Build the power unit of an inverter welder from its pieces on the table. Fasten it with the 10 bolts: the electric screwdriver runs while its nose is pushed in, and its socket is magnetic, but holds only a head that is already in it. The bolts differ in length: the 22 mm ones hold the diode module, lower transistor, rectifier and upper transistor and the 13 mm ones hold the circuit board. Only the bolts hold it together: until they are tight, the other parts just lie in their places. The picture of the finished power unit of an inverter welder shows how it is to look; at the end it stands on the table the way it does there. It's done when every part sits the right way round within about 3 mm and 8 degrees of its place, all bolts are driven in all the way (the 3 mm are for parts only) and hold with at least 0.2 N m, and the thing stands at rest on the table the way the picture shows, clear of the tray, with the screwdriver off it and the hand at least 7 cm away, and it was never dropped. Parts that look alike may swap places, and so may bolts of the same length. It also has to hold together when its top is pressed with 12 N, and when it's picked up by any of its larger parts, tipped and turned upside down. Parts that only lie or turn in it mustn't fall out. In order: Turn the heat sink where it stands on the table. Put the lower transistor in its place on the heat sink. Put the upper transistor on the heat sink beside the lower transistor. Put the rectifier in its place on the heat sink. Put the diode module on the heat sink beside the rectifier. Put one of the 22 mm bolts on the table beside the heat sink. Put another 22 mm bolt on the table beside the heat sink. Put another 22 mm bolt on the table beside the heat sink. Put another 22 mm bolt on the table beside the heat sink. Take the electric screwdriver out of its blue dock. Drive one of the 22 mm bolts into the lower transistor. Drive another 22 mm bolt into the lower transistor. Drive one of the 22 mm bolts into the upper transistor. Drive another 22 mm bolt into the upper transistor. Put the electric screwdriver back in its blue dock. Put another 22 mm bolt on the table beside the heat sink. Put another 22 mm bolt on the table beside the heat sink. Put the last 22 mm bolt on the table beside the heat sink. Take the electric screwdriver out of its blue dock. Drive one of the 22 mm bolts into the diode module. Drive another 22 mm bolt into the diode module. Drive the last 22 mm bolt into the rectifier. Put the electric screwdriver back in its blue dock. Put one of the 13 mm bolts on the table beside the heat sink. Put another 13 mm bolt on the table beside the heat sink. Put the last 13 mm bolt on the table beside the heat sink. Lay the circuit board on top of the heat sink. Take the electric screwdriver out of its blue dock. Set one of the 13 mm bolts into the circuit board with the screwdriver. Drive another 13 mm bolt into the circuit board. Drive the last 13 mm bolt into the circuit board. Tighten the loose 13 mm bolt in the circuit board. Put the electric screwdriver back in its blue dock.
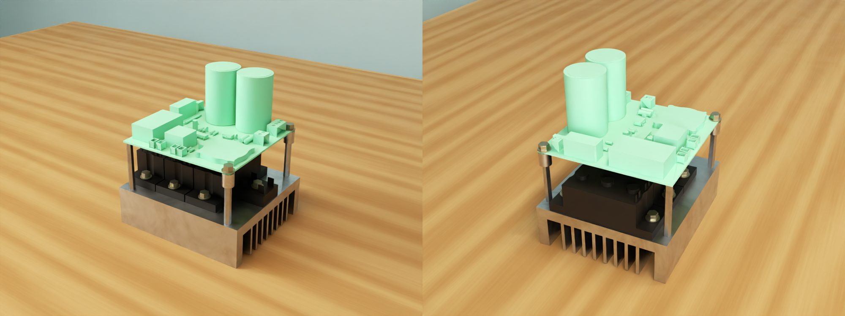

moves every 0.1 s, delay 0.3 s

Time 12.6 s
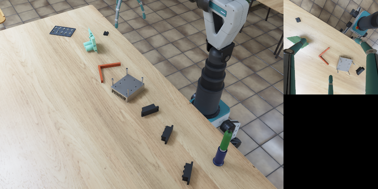C547 R480717592497600498551500414175t500404700i583548700m417548700e518634672

R502499500
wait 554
R501499499
hold
Re498498501
hold
Re498493501
R502500500e497491501
Re497488501
Re497487501
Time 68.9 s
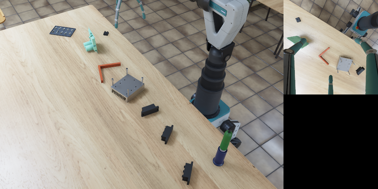C547 R480717592497600498551500414175t500404700i583548700m417548700e518633671

Re496486500
Re496485500
Re495484500
Re495483499
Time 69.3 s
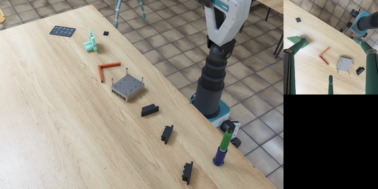C547 R480717592497600499551500414175t500404700i583548700m417548700e517629671

Re494481499
Re494480498
Re493480498
Re493480498
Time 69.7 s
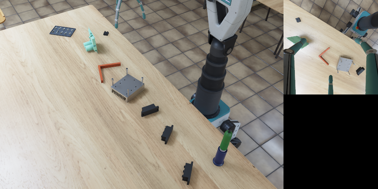C547 R480717592497600499551500414175t500404700i583548700m417548700e516622670

Re492480498
Re492480497
Re492481497
Re491482497
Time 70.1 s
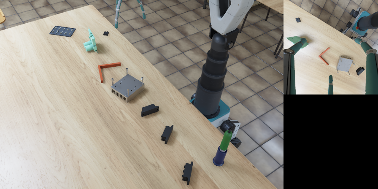C547 R480717592497600499551500414175t500404700i583548700m417548700e514614668

Re492483497
Re492483497
Re492485497
Re492486497
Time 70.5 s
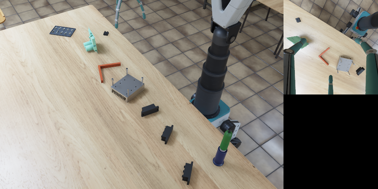C547 R480717592497600499551500414175t500404700i583548700m417548700e511607666

Re493488497
R501498499e494489498
Re495491498
hold
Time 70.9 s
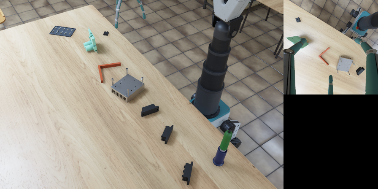C547 R480717592497600499551500414175t500404700i583548700m417548700e508600664

R502498500e496494500
hold
hold
hold
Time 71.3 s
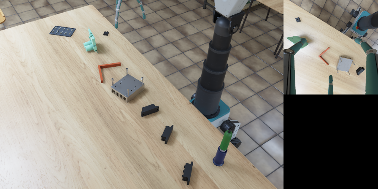C547 R480717592497600498551500414175t500404700i583548700m417548700e506596662

hold
hold
hold
hold
hold
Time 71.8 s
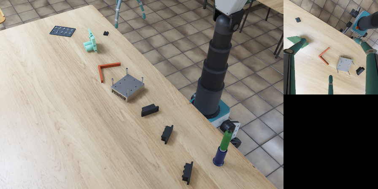C547 R480717592497600498551500414175t500404700i583548700m417548700e505595662

hold
R502498499e500497500
Re502486491
Re504475481
Re506469474
Re507468471
Re508469469
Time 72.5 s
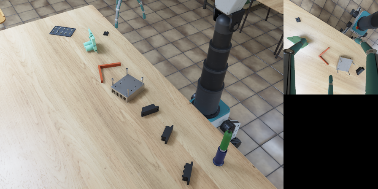C547 R480717592497600498551500414175t500404700i583548700m417548700e505593660

Re508472469
R501498499499500500500e508477474
R500494494495501500500
R499490487491503499500e502511527
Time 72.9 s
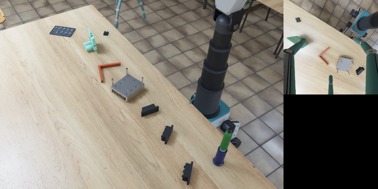C547 R480717592497600499551500414175t500404700i583548700m417548700e508581650

R497485481485505499500e501526550
R494480476481506499500
R488471470475508500500
R483463464471509501500
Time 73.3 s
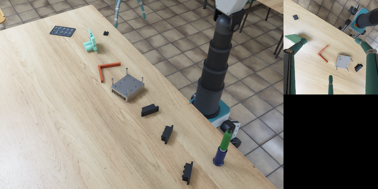C547 R480715588498600493550495413175t500404700i583548700m417548700e510576645

R476456461468511502500
R472451462468512503500
R468449467469513505500
R465449473471513506500e512553545
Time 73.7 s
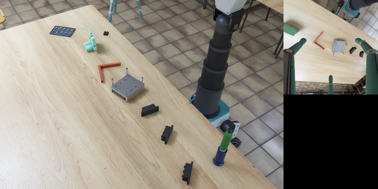C547 R475706576495594465542470414175t500404700i583548700m417548700e512586664

R462448481472514506500
R459447488473516506500
R456449495474517506500
R456451500476517507500
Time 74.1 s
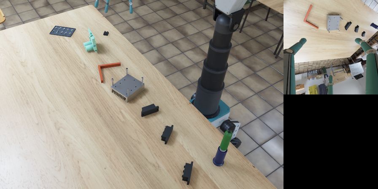C547 R463688563483576437532443424175t500404700i583548700m417548700e516600680

R454453506477518507500
R452455512478519506500
R450458518479521505500
R449462524480522504500
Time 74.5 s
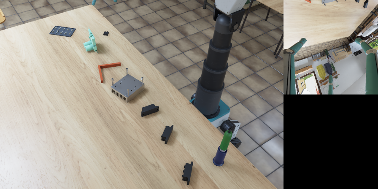C547 R446670560465553423524425438175t500404700i583548700m417548700e520614689

R449469529482523503500
R450476533484524501500
R450486536486525499500
R449495540487526497500
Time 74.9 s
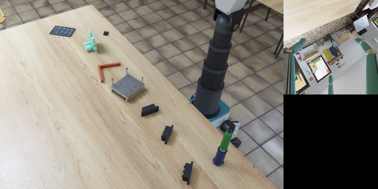C547 R427655567444532423515413453175t500404700i583548700m417548700e523622694

R452508541489527494500
R456520540491527490500
R465535534494526486500
R474547526497524482500e480455463
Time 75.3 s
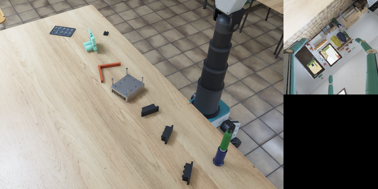C547 R408650581425522438502406466175t500404700i583548700m417548700e524619694

R485557515501519479500
R495561504504515477500
R506563494507510476500e473460442
R516563486509506475500
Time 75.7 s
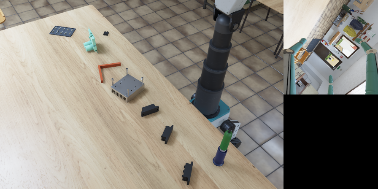C547 R396663595415532459477406475175t500404700i583548700m417548700e519606686

R525560479511501475500
R532555475511498476500
R539548472512494476500
R543542471513492477500
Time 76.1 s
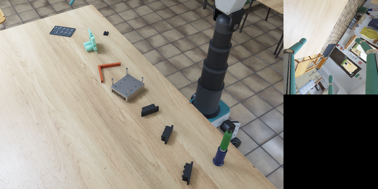C547 R398687594423557471450418473175t500404700i583548700m417548700e511591667

R542532473512491479500
R538524476511490483500
R535518479510491485500e493499469
R540516480511488485500e492506481
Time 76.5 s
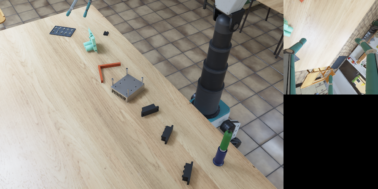C547 R412705585443579476432439459175t500404700i583548700m417548700e505582646

R548516481514485482500e490511489
R555515484518482480500e490513491
R558509484519480479500e489514493
R556503487518479481500e490514494
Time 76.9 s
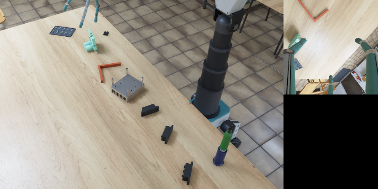C547 R426713577461590480429457444175t500404700i583548700m417548700e503579632

R551498490516480483500e491513496
R541495494513483486500e492511497
R531494497510487490500
R519495498506492493500e495507499
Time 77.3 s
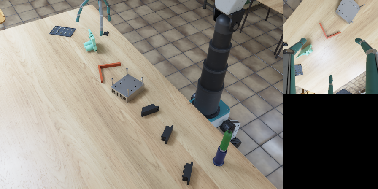C547 R446717573486599493438486423175t500404700i583548700m417548700e501582628

R511497499
R505498500501498498500
hold
hold
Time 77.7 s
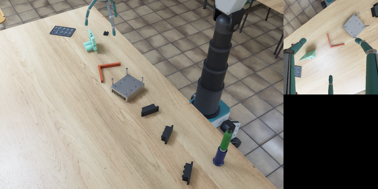C547 R456716573497600503449501414175t500404700i583548700m417548700e499583626

R502499499
hold
hold
hold
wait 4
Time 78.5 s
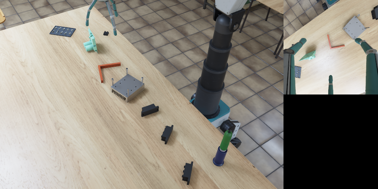C547 R457716573498600503450502414175t500404700i583548700m417548700e499584626

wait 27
R501498500
R501497501
R499495503499500501500
R498493505498499501500
R497491508497499501500
R495489510496498501500e504499519
R494487513495498501500
R493485514494497502500e507497525
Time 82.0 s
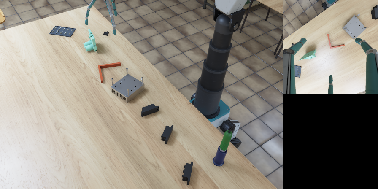C547 R456714574498600502450500413175t500404700i583548700m417548700e499584628

R493484516493497502500e508498529
R492483518492497502500e510498532
R492482519491496503500
R492481519490495504500e513503540
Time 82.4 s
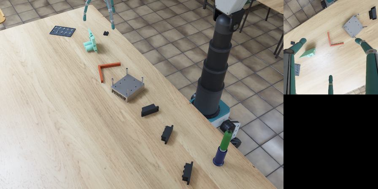C547 R453711578496600496453494412175t500404700i583548700m417548700e502582635

R494481520489494504500e514504543
R494481519488494505500e516507544
R496482518486494505500e517511547
R497484517485493506500e518515549
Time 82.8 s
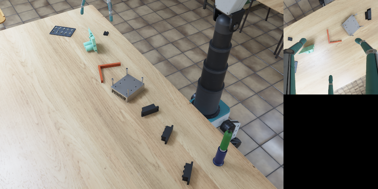C547 R450705583493599485457483411175t500404700i583548700m417548700e506581646

R498484515484492507500e518519550
R500486512484491508500e519524550
R501487508483491509500e519530549
R503489503482490510500e518536548
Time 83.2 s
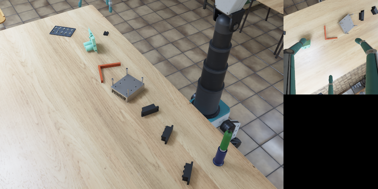C547 R448699589489594468466467412175t500404700i583548700m417548700e512583661

R505490498481489511500e517541546
R506491492481489512500e516547542
R508491485480488514500e514552538
R509491477479488515500e511557534
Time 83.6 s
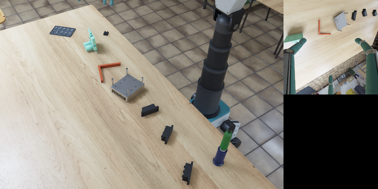C547 R447695590484584449480447418175t500404700i583548700m417548700e519591677

R511490469479487516500
R508489458476495511500
R498491451471513495500
R486499453467533473500
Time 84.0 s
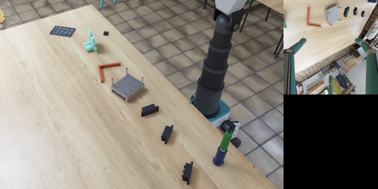C547 R448691583480567429501427431175t500404700i583548700m417548700e524606690

R478514462467546453500
R479532472470552440500
R488552478474552433500
R499566476479546435500
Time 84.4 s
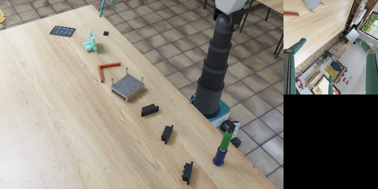C547 R446687567471543415483410460175t500404700i583548700m417548700e524627695

R504564467485532450500
R505553457491517470500e488570471
R506542448495505485500e489569465
R511536441497497492500e490567459
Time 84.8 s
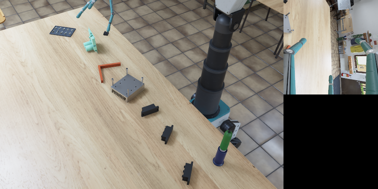C547 R442704559456546422418445514175t500404700i583548700m417548700e521646693

R518531434498493494500e491563454
R526528428498490495500e493559449
R535523423497488495500e494555445
R543518418497486495500e496550442
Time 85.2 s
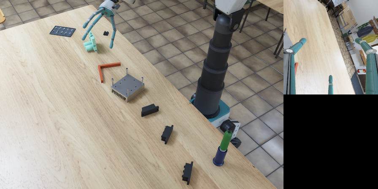C547 R444719541461549422409464522175t500404700i583548700m417548700e517670682

R552511415496483495500e497545438
R560504413495481495500e499539435
R567497413494479496500e501534434
R574489414493477497500e503529433
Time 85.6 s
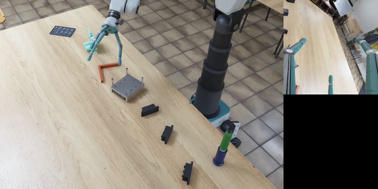C547 R456727515476548415405471510175t500404700i583548700m417548700e515690663

R582482416494474500500e501522430
R585478426499470507500e492507432
R578481446507467516500
R565487469512466523500
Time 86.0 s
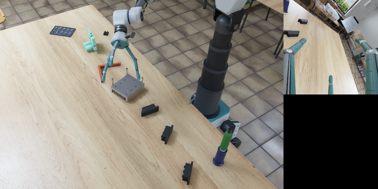C547 R480726485500542409404475489175t500404700i583548700m417548700e515703640

R552494487515466526500
R542497499516467527500
R533498506516468527500
R526498510516470526500
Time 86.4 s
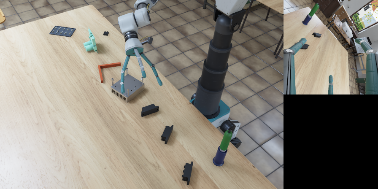C547 R506721468524551417421461453175t500404700i583548700m417548700e510703620

R519498514516471525500
R513498518516473524500
R507497520516474523500
R502496522515476522500e485461477
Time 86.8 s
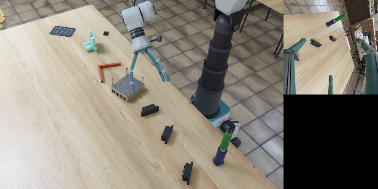C547 R517723472531573439457453423175t500404700i583548700m417548700e501690608

R497494523515477521500
R494492523515479519500
R492491523514481517500
R490490521513483516500e492469485
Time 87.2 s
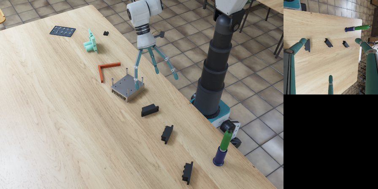C547 R518724481525589462494462408175t500404700i583548700m417548700e495678599

R490489520512485514500
R490489518512487513500
R490489516511489511500
R490490514509491509500e497479492
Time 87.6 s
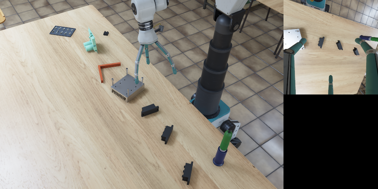C547 R514722491512597481521478405175t500404700i583548700m417548700e492667594

R492491512508492508500
R494492510506494506500
R496493508505495505500
R498495505503497503500
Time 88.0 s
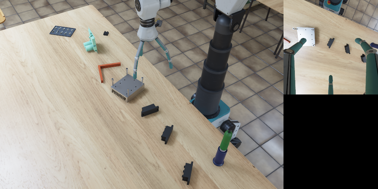C547 R509719497502600493535493407175t500404700i583548700m417548700e490659590

R499496502502498502500
hold
R501499500
hold
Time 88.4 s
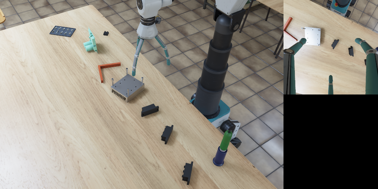C547 R506717500497600498540500408175t500404700i583548700m417548700e490655589

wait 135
R501501501500501500500
R500504504500503500500
R497511510500507500500
R493518517500512500500
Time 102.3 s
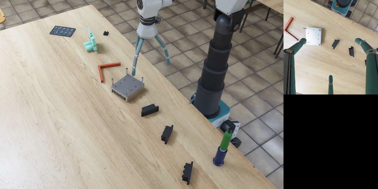C547 R506717500497600499541501409175t500404700i583548700m417548700e490655589

R489527525500517500500t500501500
R486535531500522500500i499499500m501499500
R484541536501525500500t500505501i493496502m507496502
R482544538501527500500t500515504i481489506m519489506
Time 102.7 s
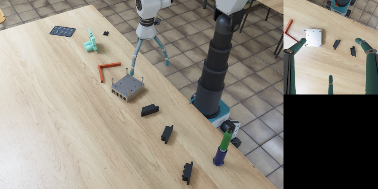C547 R505720503497600499534500406175t500404700i583548700m417548700e489657592

R481545540500528501500t500527506i466481507m534481507e501521544
R481546541500529501500t500533504i458476503m543476503
R481545540500529501500t500527501i465480499m535480499
R483543538500527500500t500523497i473484494m527484494
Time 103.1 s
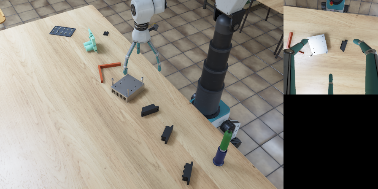C547 R500733515497600501508501400161t500411701i575543702m425543702e489665604

R484537534500524500500t500473494i537521494m462521494
R487532529500520500500t500485497i520511497m480511497
R491523521500515501500t500503496i511507496m489507496
R494515513500510501500t500513498i497498497m504498497
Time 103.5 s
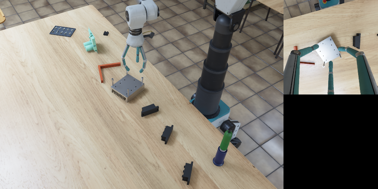C547 R494748528497600502475501403062t500451704i527516704m473516704e490672618

R497507507t500498499i507504499m493504499
Rt500487500i513507500m487507500
R501500501500501500500t500484500i514508500m485508500
Rt500484500i514508500m485508500
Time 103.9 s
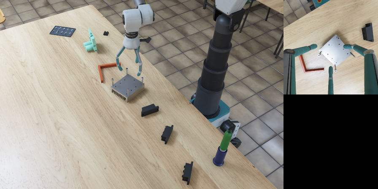C547 R490758536497600502456501410098t500443700i548528700m453528700e492675626

Rt500488500i510506500m490506500
hold
hold
hold
